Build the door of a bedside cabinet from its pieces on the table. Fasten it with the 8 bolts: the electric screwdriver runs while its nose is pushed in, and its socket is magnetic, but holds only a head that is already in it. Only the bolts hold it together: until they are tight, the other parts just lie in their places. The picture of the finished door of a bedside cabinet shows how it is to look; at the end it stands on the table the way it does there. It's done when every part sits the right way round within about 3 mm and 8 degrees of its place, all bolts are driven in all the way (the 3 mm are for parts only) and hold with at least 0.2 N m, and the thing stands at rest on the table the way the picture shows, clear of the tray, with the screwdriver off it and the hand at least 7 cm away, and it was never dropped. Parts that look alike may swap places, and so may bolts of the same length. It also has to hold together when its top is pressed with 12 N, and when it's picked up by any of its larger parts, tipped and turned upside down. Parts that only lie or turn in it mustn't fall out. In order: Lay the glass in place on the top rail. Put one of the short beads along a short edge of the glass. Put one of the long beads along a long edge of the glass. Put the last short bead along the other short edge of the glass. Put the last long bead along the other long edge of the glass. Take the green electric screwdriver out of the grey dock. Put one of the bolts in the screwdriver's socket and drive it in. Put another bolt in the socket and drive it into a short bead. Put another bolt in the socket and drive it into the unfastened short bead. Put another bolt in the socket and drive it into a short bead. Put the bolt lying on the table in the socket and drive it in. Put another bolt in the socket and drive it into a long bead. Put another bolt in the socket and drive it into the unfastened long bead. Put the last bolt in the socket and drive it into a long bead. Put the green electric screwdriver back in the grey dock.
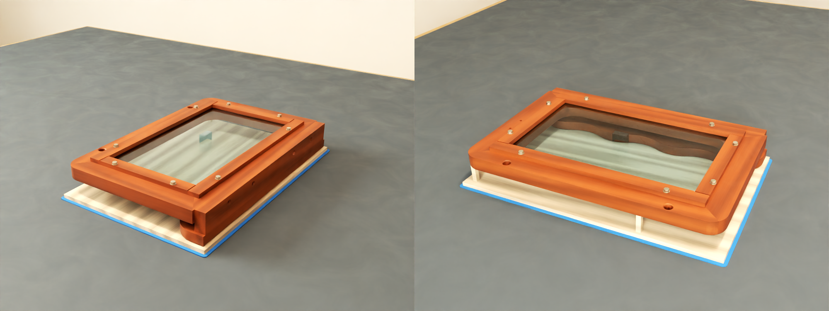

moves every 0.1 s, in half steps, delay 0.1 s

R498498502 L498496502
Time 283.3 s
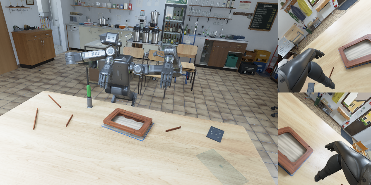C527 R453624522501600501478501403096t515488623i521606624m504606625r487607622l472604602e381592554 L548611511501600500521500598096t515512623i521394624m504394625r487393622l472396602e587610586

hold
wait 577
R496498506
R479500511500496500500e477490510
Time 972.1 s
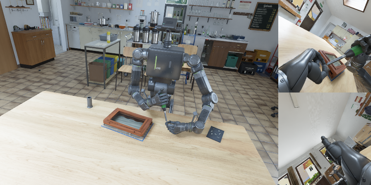C527 R563628504593466514494450414000t565595580i522546576m505541573r489539572l472542573e499667592 L558674485422517560562512578000t517459606i519447607m506455563r490457556l478458551e650649537

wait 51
Lt501494497
hold
hold
hold
hold
hold
hold
hold
hold
hold
hold
hold
hold
hold
hold
hold
hold
hold
hold
hold
hold
hold
hold
hold
hold
hold
hold
hold
hold
hold
hold
hold
hold
hold
hold
hold
hold
hold
hold
hold
hold
hold
hold
hold
hold
hold
hold
hold
hold
hold
hold
Lt501496498i501503498
Lt500499500i500501500
Lt500501500i500499500
Lt500502500i500498500
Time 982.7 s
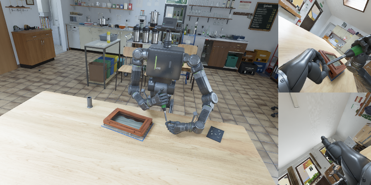C527 R563628504593466514494450414000t565595580i522546576m505541573r489539572l472542573e499667592 L558674485422517560562512578000t518459606i519446608m506455563r490457556l478458551e650649537

Lt500503500i500497500
Lt500505500i499495500m500501502r500501502l500501501
Lt500506500i499494500m500501506l501502503
Lm500502507r500502506l501502506
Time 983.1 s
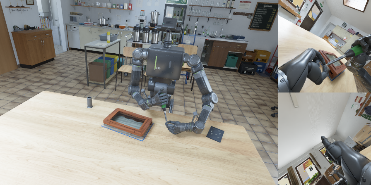C527 R563628504593466514494450414000t565595580i522546576m505541573r489539572l472542573e499667592 L558674485422517560562512578000t518463606i519442608m506455564r490458557l478459551e650649537

Lm500501507r500500504l500500504
Lm500501504r500501503l500501503
Lm500500502r500500502l500500502
Lm500500502r500500502
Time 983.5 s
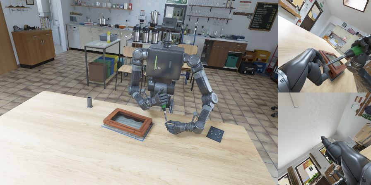C527 R563628504593466514494450414000t565595580i522546576m505541573r489539572l472542573e499667592 L558674485422517560562512578004t518467606i518439608m506457572r490459563l478460557e650649537

R496494502 L500500500r500500502l500500502
R491480507500500502500e478498500 L508498495m500500502r500500502
R479472509504498506500 L515496491
R460474499513496517500 L515494489m500499501r500501502l501501501
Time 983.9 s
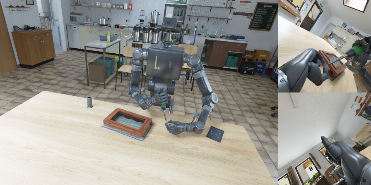C527 R562626505593467514495451413000t565595580i522546576m505541573r489539572l472542573e496666592 L560674484422517560562512578004t518467606i518438608m506457574r490459565l478460559e650649537

R441484486520494525500 L511494491
R429490477526494530500
R430496475530492528500
R434502473532492524500
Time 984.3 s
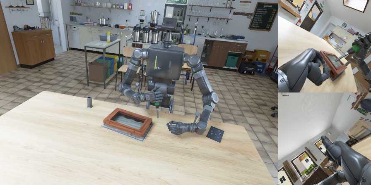C527 R548625501597483514508469405000t565595580i522546576m505541573r489539572l472542573e472659588 L561674483422517560562512578005t518467606i518438608m506456574r490460566l479461560e651648536

R440510476533492520500
R457522483523494514500e435456485
R473528490513496509500
R490528497506498504500
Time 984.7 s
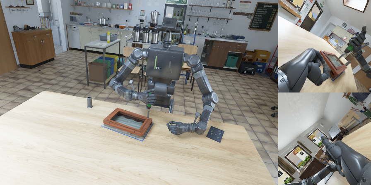C527 R541629498598488515513483402000t565595580i522546576m505541573r489539572l472542573e459651585 L561674483422517560562512578005t518467606i518438608m506456574r490460566l479461560e651648536

R498518500
R500512502
R500506502
hold
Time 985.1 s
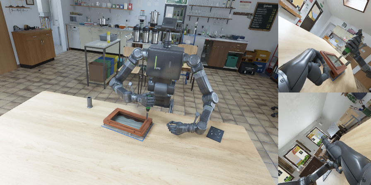C527 R541632498598488516514484402000t565595580i522546576m505541573r489539572l472542573e459651585 L561674483422517560562512578005t518467606i518438608m506456574r490460566l479461560e651648536

hold
hold
hold
R500498502
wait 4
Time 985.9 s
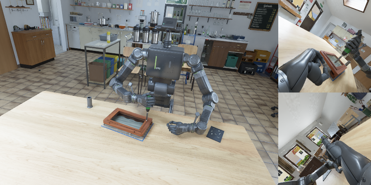C527 R541632498598488516514484402000t565595580i522546576m505541573r489539572l472542573e460652585 L561674483422517560562512578005t518467606i518438608m506456574r490460566l479461560e651648536

hold
hold
hold
hold
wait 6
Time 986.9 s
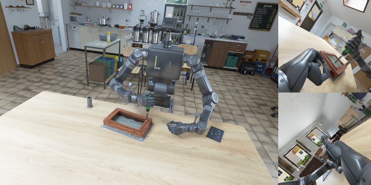C527 R541632498598488516514484402000t565595580i522546576m505541573r489539572l472542573e460652585 L561674483422517560562512578005t518467606i518438608m506456574r490460566l479461560e651648536

hold
hold
hold
hold
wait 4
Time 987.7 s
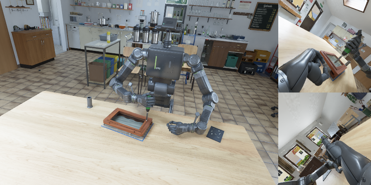C527 R541632498598488516514484402000t565595580i522546576m505541573r489539572l472542573e460652585 L561674483422517560562512578005t518467606i518438608m506456574r490460566l479461560e651648536

hold
hold
hold
hold
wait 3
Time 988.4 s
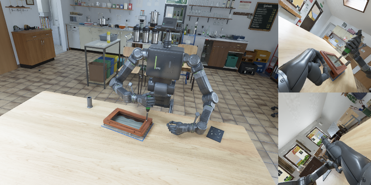C527 R541632498598488516514484402000t565595580i522546576m505541573r489539572l472542573e460652585 L561674483422517560562512578005t518467606i518438608m506456574r490460566l479461560e651648536

hold
hold
hold
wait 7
Ri500500496
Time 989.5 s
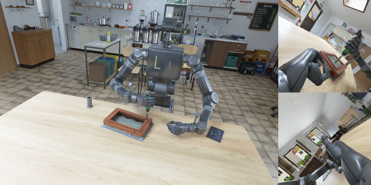C527 R541632498598488516514484402000t565595580i522546576m505541573r489539572l472542573e460652585 L561674483422517560562512578005t518467606i518438608m506456574r490460566l479461560e651648536

hold
hold
hold
hold
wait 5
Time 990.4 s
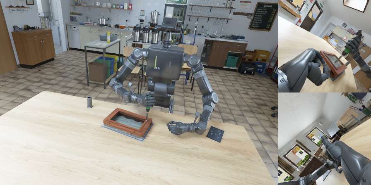C527 R541632498598488516514484402000t565595580i522546576m505541573r489539572l472542573e460652585 L561674483422517560562512578005t518467606i518438608m506456574r490460566l479461560e651648536

hold
hold
hold
hold
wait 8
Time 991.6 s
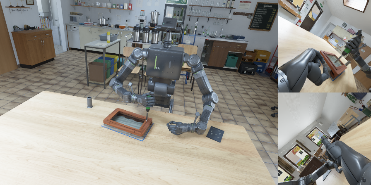C527 R541632498598488516514484402000t565595580i522546576m505541573r489539572l472542573e460652585 L561674483422517560562512578005t518467606i518438608m506456574r490460566l479461560e651648536

hold
hold
hold
hold
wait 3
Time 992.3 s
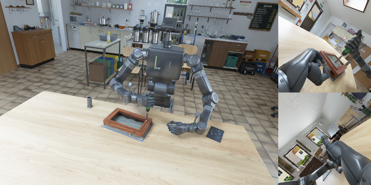C527 R541632498598488516514484402000t565595580i522546576m505541573r489539572l472542573e460652585 L561674483422517560562512578005t518467606i518438608m506456574r490460566l479461560e651648536

hold
hold
hold
hold
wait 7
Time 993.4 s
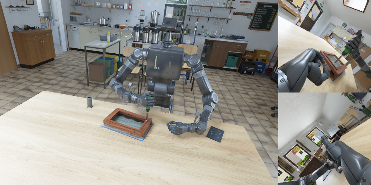C527 R541632498598488516514484402000t565595580i522546576m505541573r489539572l472542573e460652585 L561674483422517560562512578005t518467606i518438608m506456574r490460566l479461560e651648536

hold
hold
hold
hold
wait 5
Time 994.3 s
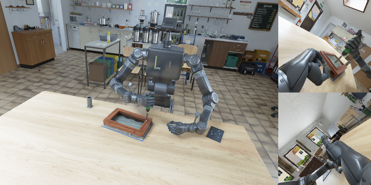C527 R541632498598488516514484402000t565595580i522546576m505541573r489539572l472542573e460652585 L561674483422517560562512578005t518467606i518438608m506456574r490460566l479461560e651648536

hold
L504498502
R500500502 L518498501496502496500
R500502504 L536498500491504489500
L560500500485506483500e544468495
